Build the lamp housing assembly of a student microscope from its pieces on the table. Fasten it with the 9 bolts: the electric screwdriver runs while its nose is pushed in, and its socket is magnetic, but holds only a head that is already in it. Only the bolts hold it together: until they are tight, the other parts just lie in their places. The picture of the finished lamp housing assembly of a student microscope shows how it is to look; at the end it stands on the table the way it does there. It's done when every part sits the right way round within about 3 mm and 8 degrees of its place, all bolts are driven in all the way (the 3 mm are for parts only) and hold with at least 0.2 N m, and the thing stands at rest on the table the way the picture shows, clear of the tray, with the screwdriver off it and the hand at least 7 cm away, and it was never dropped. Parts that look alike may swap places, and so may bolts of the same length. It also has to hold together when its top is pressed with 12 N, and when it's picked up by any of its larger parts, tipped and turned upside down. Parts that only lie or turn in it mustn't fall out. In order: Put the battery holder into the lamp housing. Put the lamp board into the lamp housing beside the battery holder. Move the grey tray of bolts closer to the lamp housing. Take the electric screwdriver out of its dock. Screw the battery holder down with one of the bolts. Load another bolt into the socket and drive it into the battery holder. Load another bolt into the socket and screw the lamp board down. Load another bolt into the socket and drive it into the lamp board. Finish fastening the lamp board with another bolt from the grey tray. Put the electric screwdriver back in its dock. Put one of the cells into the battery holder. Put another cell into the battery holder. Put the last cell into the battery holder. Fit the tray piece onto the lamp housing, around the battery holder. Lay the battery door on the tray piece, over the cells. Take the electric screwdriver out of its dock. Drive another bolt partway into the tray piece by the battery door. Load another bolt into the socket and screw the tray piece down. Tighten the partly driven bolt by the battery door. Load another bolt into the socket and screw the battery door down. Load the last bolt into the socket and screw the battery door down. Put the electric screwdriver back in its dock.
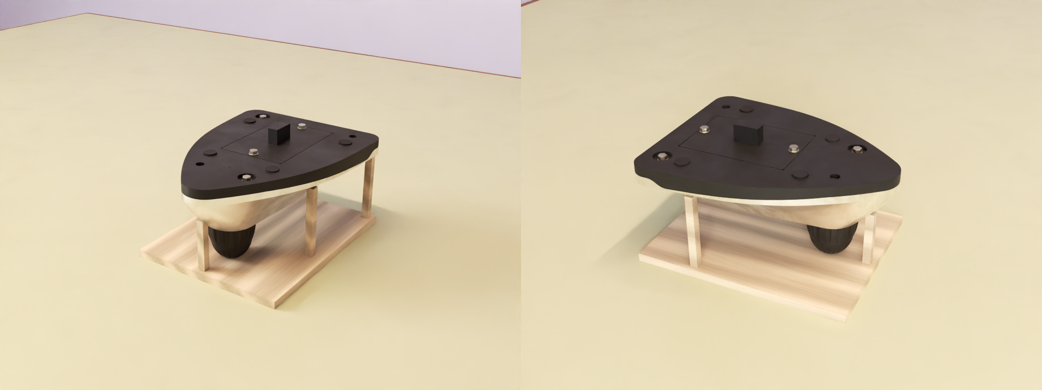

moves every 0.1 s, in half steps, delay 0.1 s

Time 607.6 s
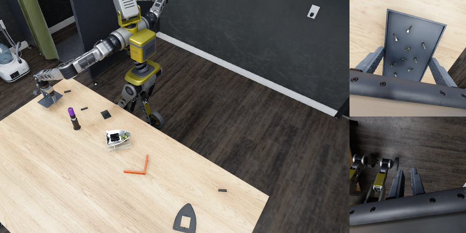C550 R414804761500600500524500597015e485753772 L292852578500600500416500555096e352764553

L517480575500534500500
L517480573500532500500
L517480573502532500500
L517480571502534500500
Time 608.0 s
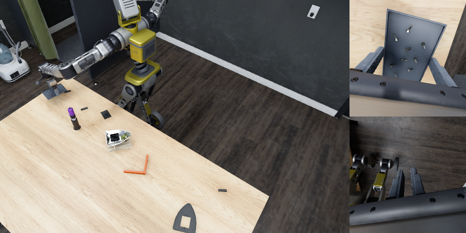C550 R414804761500600500524500597015e485753772 L296848594500600500433500575096e350766554

L515480571500534500500
L515480573500532500500
L515480575502532500500
L515480573502534500500e477516527
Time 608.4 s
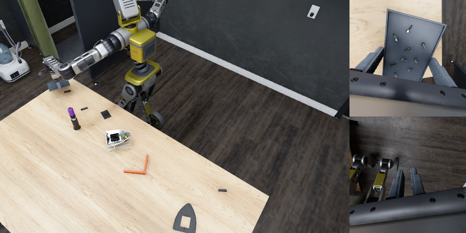C550 R414804761500600500524500597015e485753772 L299845610500600500455500589096e347770558

L517482571500534500500
L515480573500532502500
L517480573500532500500
L517480571502534500500
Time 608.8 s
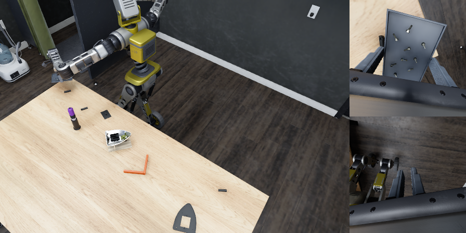C550 R414804761500600500524501597015e485754772 L302842626500600500479500598096e341775565

L517480571502534500500
L517478573500532500500
L515478575500532500500
L515480573500534500500
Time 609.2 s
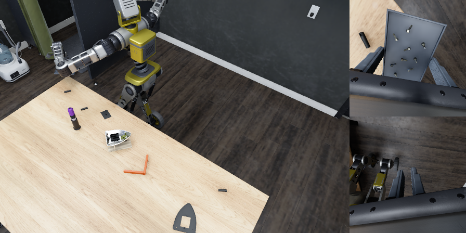C550 R414804761500600500524500597015e485754772 L305839640500600500502500600096e336780575

L515480573500534500500
L515480573502532500500
L515478573502532500500e483500561
L515480565500530502500
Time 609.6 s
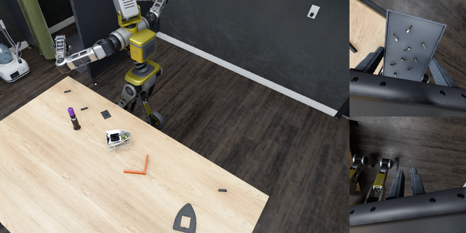C550 R414804761500600500524501597015e485754772 L308836657501600500528500596096e331783588

L514482559500528502500
L512486544500522500500
L507486528502514500500
L505492514
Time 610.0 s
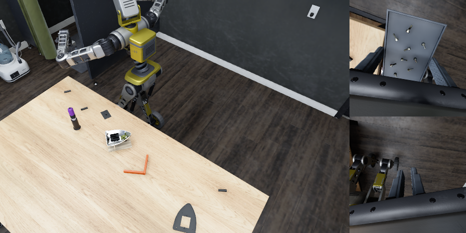C550 R414805761500600499524501597015e485753772 L311833670500600500548500588096e328783600

L502494506500502500500
hold
hold
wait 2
B499500502
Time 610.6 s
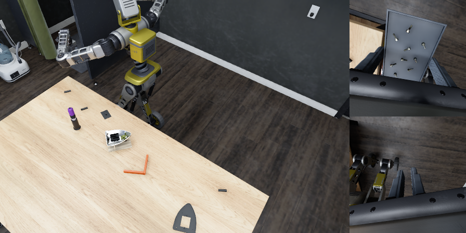C550 R414804761500600499524501597015e485753772 L311833671500600500550500587096e328783601

R496500498500498500500 L500494494500498500500 B494500508
R486500495500496500500 L499494482500496500500 B487500519
R476498491500494500500 L497492466500494500500 B479499531
R467498487500492500500 L496492456500492500500 B471499541
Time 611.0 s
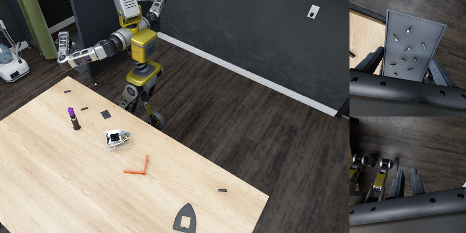C550 R410805757500600499518501598015e482753772 L314833662500600500545500590096e332783595

R467498485500490500500 L498494456500490500500 B464499550
R471498483500490502500 L500494458500490500500 B459498558
R473498483500492502500 L502492460500492500500 B455497565
R475500485500494500500 L505492468500494500500 B451497571
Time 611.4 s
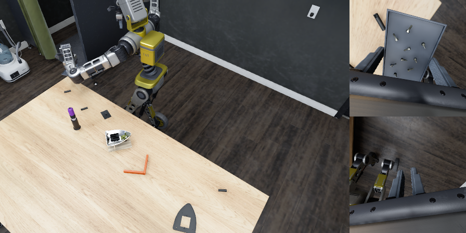C550 R401804740500600499498501600015e468750769 L325833628500600500526500597096e357782563

R481500487500494500500 L505494474500494500500 B448496575
R488500489 L505494478 B447496576
R494500492500498502500 L505492488500498500500 B447496576
L504492496 B448496575
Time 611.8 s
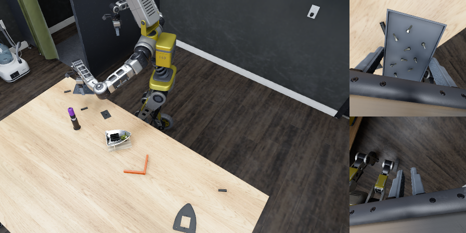C550 R398804711501600499468501595015e454749759 L359833580500600500496500600096e402781531

R502500502 L502494502 B450497573
R504500506 L498494508 B453497568
R506500512500502500500 L493494514498502500500 B457497562
R511500520500504500500 L487494523498506500500 B463498554
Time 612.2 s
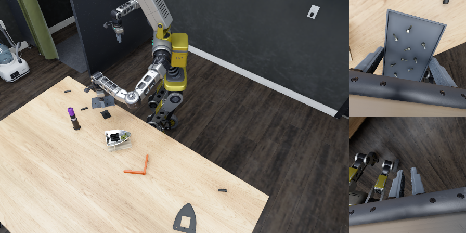C550 R405804689500600499448501586015e449749748 L395833554500600501474500597096e449781514

R513500525500506500500 L483494527500506500500 B469499545
R513500527500508500500 L479494529500506500500 B476499535
R513500531500508500500 L475494531500508500500 B483500524
R515502535500510500500 L473494535500510500500 B491500513
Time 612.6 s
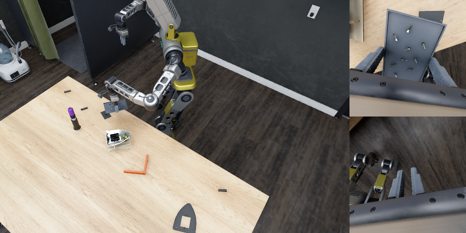C550 R412804683500600500442500581015e451751744 L413833547500600500466500594096e476782512

R515502535500510500500 L473494535500510500500 B498500506
R513500527500506500500 L479494529500506500500 B502500508
R504500510 L492494510 B505500516
R496500488500498500500 L507496488500498502500 B507500526
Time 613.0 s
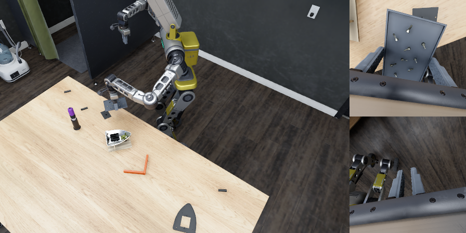C550 R415804687500600499444500583015e456753747 L412833551501600500469500595096e475783516

R489500476500494500500 L517496475500494502500 B509501536
R489500472500492500500 L523494473500492500500 B510501544
R489500472500492500500 L525494475500492498500 B512501551
R491500476500494500500 L525494479500494500500 B514500558
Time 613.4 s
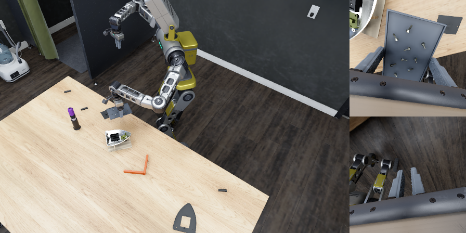C550 R405804671500600499433500574015e437752736 L421833536500600500457500590096e487783509

R493500476500494500500 L521494483500494500500e525488487 B516501564
R495498478500494500500 L521494485500494500500 B517501569
R497498480500494500500 L519494487500494500500 B518501573
R497500484 L518494491 B519501577
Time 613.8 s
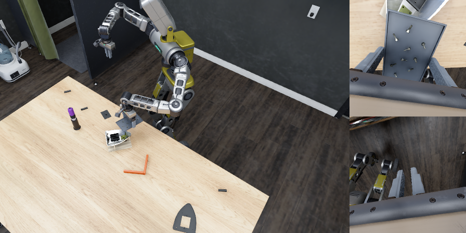C550 R392804641500600500417501556015e408751712 L440833514500600500436500577096e511781502

R499500486500496500500 L514494493500496500500 B520502579
R502500490 L512494496 B520502579
R502500496 B520501579
B520501578
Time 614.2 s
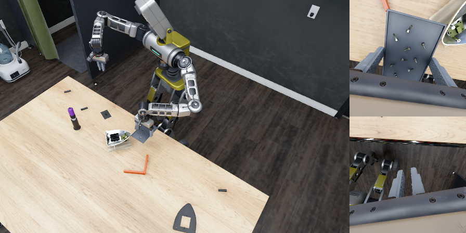C550 R385804601501600500404501529015e383750677 L469833494500600500416500554096e538780502

R498500504 L496494504 B519501575
R498500506 L494494502 B518501572
R498498510498502500500 L492494500500502500500 B517501568
R497498512498504500500 L486494501500504500500 B515501562
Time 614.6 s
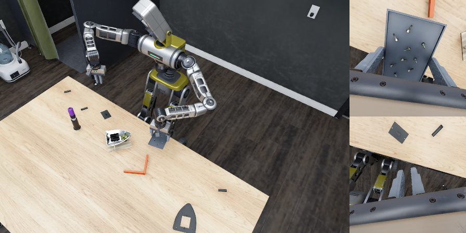C550 R387805573501600500400501509015e367750643 L490833485500600500407500536096e559781508

R495500516500506500500 L480494501500506500500 B514501555
R491500520500506500500 L476492499500506500500 B512501548
R489500522500506500500 L474492497498504500500 B510500540
R487498525500506500500 L470494499498506500500 B508500532
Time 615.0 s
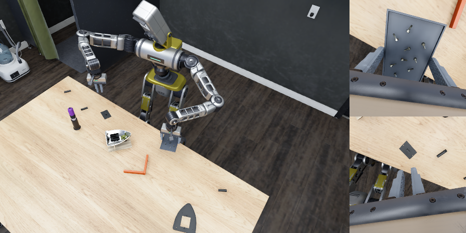C550 R392805551501600500400501494015e361751618 L507833480500600501402500522096e570781513

R485498527500506500500 L468494499500508500500 B506500523
R485500527500506500500 L466494497500508500500 B504500514
R485500529498508500500 L464492496500508500500
R485500529498508500500 L466492497500506500500
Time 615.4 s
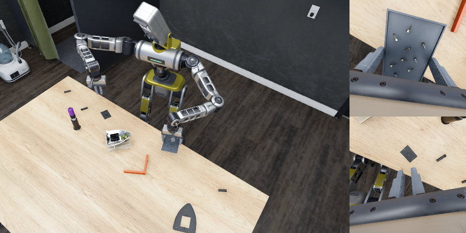C550 R391804548501600500400501493015e359753612 L507833478500600500402500521096e570783514

R487500523500506500500 L474492499500506500500
R495500512 L486494499
hold
hold
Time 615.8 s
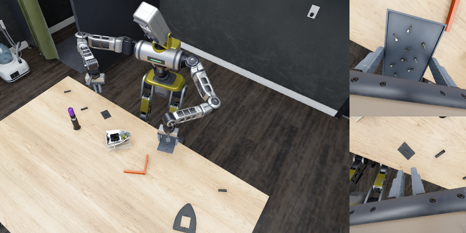C550 R389804552501600500400501497015e359754618 L502833477500600501403500525096e565783512

hold
R498500502 L498494502
hold
R498500502500502500500 L498494500
R500500502500500500500 L500494500
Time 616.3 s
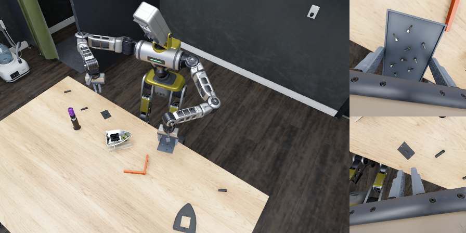C550 R389804552501600500400501497015e359754618 L502833478500600501403500525096e565783512

hold
hold
hold
R500500500
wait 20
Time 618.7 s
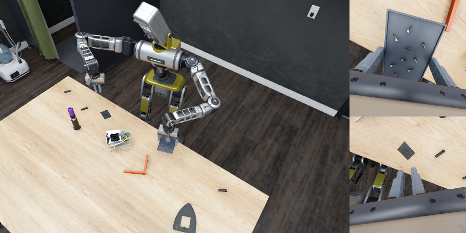C550 R389805552501600500400501497015e359754618 L502833477500600501403500525096e565783512

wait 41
L500496502
L500504502
L500514500
L500530500
L500544502
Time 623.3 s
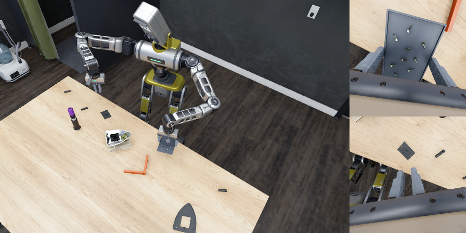C550 R389805552501600500400501497015e359754618 L502836477500600500403500525096e565784512

L500556502
L500562500
L502558500
L502550502
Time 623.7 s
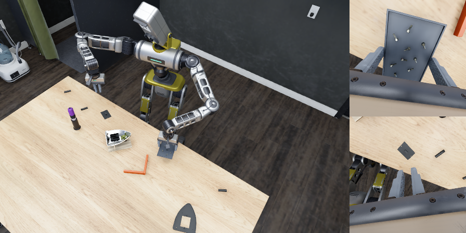C550 R389805552501600500400501497015e359754618 L502850477500600501403500525096e564789514

L500542502
L500534502
L498524500
L500518500
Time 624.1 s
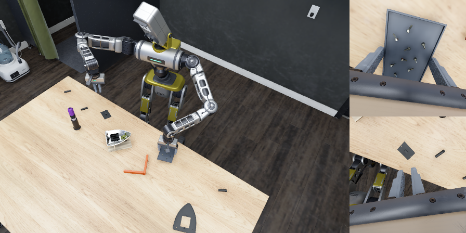C550 R389805552501600500400501497015e359754618 L502860478500600501403500525096e563793515

L500510502
L500504502
L498500500
L500498500
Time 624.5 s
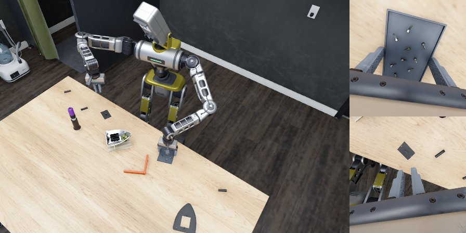C550 R389805552501600500400501497015e359754618 L502864478500600501403500525096e562795516

hold
hold
hold
hold
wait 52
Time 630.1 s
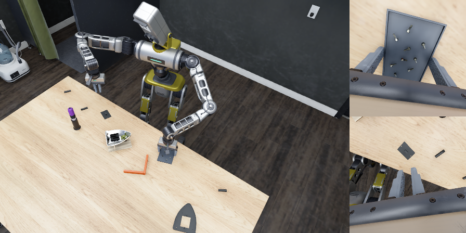C550 R389805552501600500400501497015e359754618 L502864478500600501403499525096e562795516

hold
hold
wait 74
R496500498500504500500 L500502500500500500514
R488502493500510500500
